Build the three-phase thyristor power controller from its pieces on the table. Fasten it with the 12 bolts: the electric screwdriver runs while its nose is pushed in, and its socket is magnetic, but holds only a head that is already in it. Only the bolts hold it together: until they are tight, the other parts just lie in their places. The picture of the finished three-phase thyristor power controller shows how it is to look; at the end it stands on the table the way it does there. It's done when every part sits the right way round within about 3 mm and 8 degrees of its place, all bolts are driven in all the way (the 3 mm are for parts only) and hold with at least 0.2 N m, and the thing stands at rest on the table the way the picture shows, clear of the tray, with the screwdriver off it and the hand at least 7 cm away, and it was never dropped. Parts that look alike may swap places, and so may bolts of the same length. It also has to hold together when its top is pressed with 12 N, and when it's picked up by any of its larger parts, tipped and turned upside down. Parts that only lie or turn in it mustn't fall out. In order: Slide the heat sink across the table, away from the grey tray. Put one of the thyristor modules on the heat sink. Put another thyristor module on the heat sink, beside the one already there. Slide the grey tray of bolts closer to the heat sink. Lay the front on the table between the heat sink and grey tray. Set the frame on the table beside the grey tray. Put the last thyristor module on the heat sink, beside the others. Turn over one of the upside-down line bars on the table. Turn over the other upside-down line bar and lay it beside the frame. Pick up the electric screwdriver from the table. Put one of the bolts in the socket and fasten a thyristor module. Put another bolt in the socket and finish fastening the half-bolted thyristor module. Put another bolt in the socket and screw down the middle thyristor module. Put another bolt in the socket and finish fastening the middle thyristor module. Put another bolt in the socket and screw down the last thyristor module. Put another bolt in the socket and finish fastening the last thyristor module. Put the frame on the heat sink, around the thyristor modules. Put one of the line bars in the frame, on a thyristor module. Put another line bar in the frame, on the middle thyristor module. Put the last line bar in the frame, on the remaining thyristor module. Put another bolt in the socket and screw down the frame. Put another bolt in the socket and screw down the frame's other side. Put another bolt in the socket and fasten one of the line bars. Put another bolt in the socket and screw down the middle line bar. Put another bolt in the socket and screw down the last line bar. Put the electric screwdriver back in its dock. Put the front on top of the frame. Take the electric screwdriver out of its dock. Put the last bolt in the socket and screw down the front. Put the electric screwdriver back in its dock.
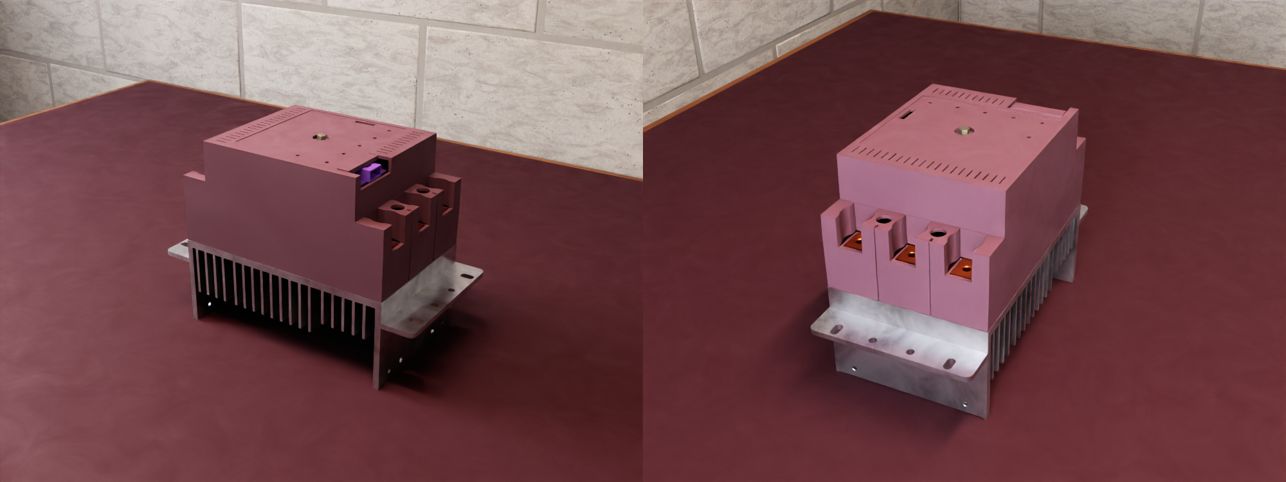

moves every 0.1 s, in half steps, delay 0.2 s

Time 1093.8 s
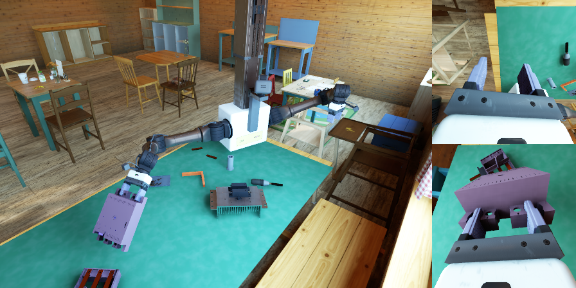C532 R406696447466553423409500541071e413696560 L675672591500600500421500438060e690663662

R443540412465504517500
R447540417466504516500
R453540425470502514500
R463540435476502514500
R472536446481502510500
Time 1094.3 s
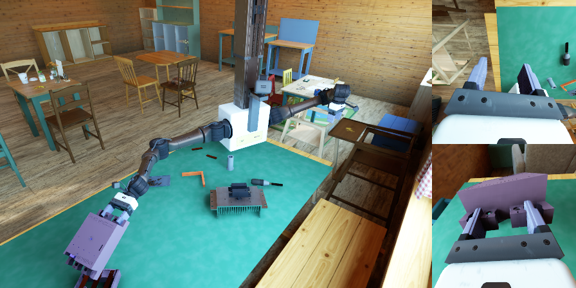C532 R392705424458521412410501543071e420696548 L675672591500600500421500438060e690663662

R481536453484500507500
R489548470488500505500
R495560491492502504500
R497564503493502505500
R499558504492502504500
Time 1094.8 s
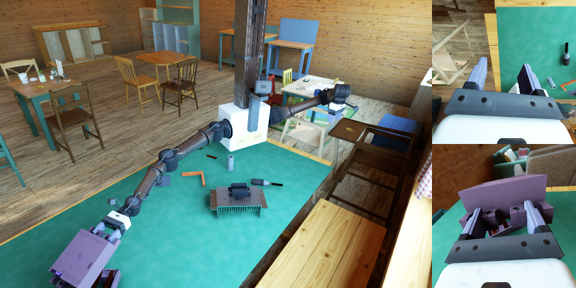C532 R387714412457506410410501543071e435703530 L675672590500600500421500438060e690663662

R500550500
R500538500497500503500
R498526499
hold
hold
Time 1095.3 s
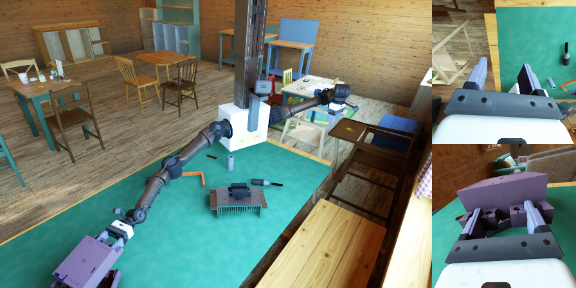C532 R387728413457498410410501543071e439714528 L675672590500600500421500438060e690663662

hold
hold
hold
hold
hold
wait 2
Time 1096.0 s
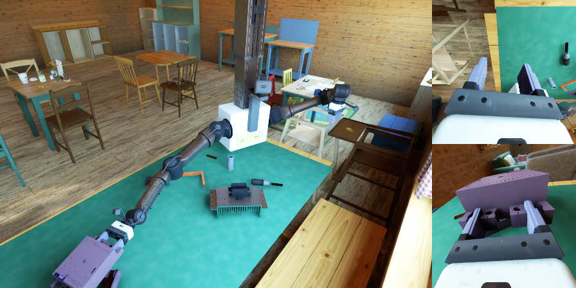C532 R387729413456499410410500544071e441714527 L675672591500600500421500438060e690663662

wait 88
R497502503
R495502509500500497500
R493500518
R493498521
R495500522
R499500523
R501500530
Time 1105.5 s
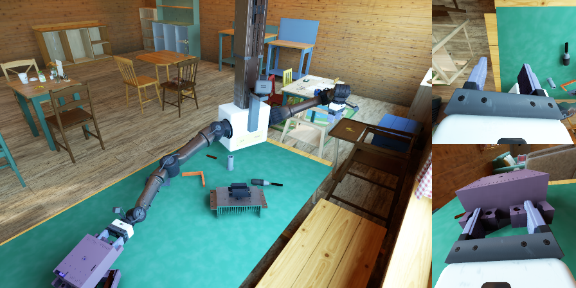C532 R386729416456499410410501544071e435713532 L675672591500600500421500438060e690663662

R501500537
R498500543
R499500546
R499498546
R499498548
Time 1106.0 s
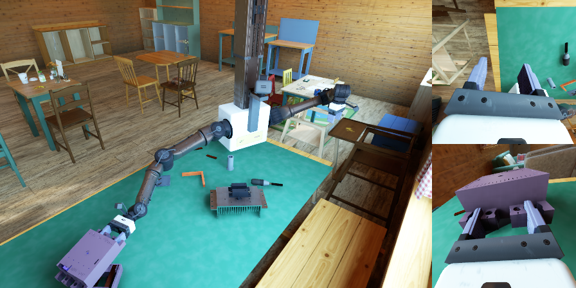C532 R387729422456500410410501544072e426708541 L675671590500600500421500438060e690663662

R500498557
R500498565
R501500571
R499500570500498500500
R499502570
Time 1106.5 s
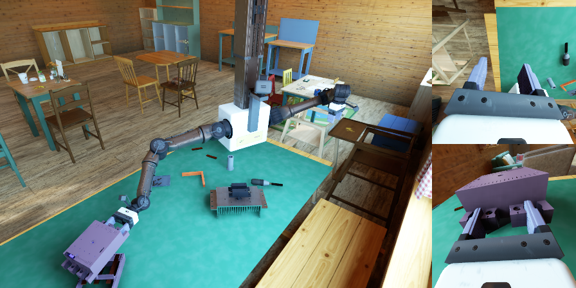C532 R387729435456499410410501544071e418696551 L675671590500600500421500438060e690663662

R501500571
R501500574
R499498577
R497498576499502502500
R497498576
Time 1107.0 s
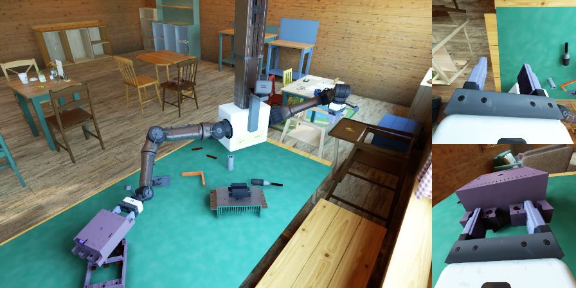C532 R389729453459500409409502541071e414682561 L675671590500600500421500438060e690663662

R499498577
R499498577
R500498575
R497498576
R497498573500502500500
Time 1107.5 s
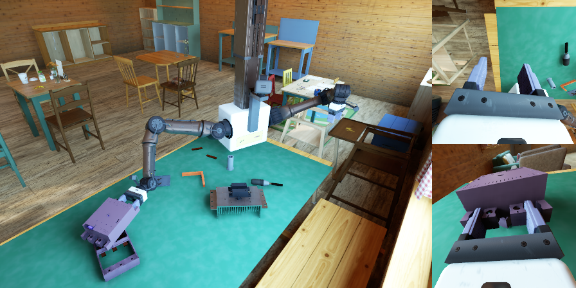C532 R389729470459499409409502541071e413670571 L675671590500600500421500438060e690663662

R495498571
R496498567
R498498566
R500498565
R502500567499502502500
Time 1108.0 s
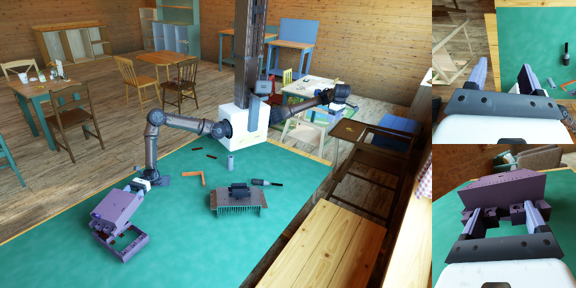C532 R390729488460500408408502540072e414662579 L675671590500600500421500438060e690663662

R502500567
R500500565
R502500567
R503500562500500500500
R504500555
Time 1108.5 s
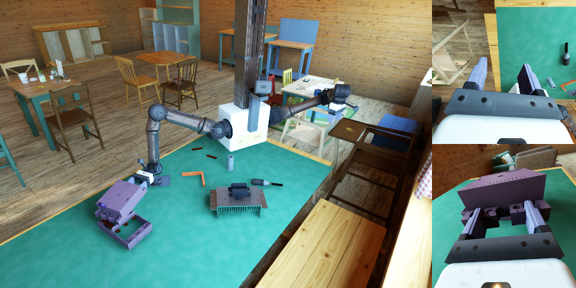C532 R391729506459499409409502541072e415656585 L675671590500600500421500438060e690663662

R499500546
R498502537
R499500536
R500498531
R499498517
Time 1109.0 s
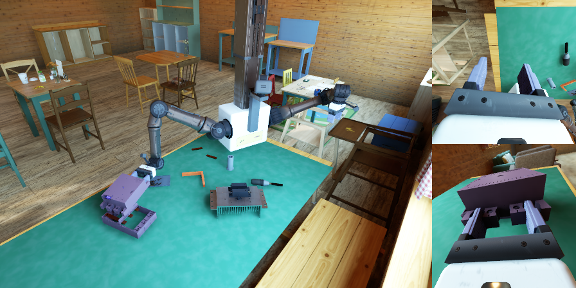C532 R392729518461499408408502539072e416653590 L675671590500600500421500438060e690663662

R498500506499500502500
hold
hold
R499498502
hold
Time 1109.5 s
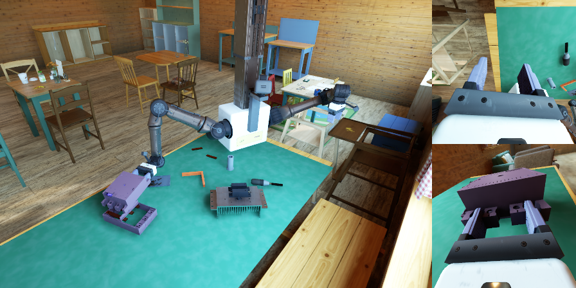C532 R392729523460499408408501540071e416652591 L675672590500600500421500438060e690663662

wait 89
R497500497
R495500493
hold
hold
hold
hold
hold
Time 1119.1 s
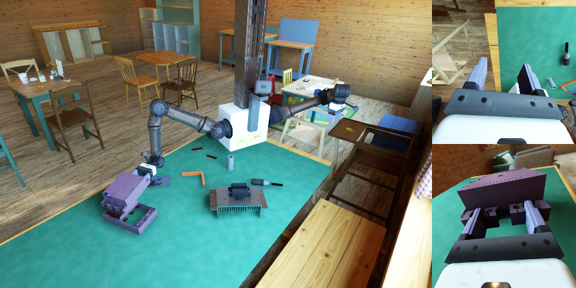C532 R391729522461499408408502539071e416652591 L675672591500600500421500438060e690663662

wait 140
R496492499503502500500
R493482496510500498500
R489466491518500494500
R489450485526502490500
R488440480532502490500
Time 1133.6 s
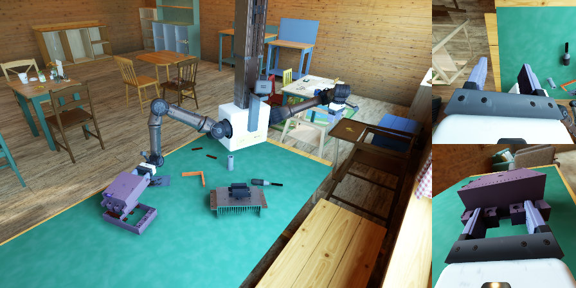C532 R391728521461503408408501539071e418650592 L675671591500600500421500438060e690663662

R488436474533502488500
R489438470534502487500
R487440469533504488500
R481454476525508495500e509488546
R486472483515504497500e460542599
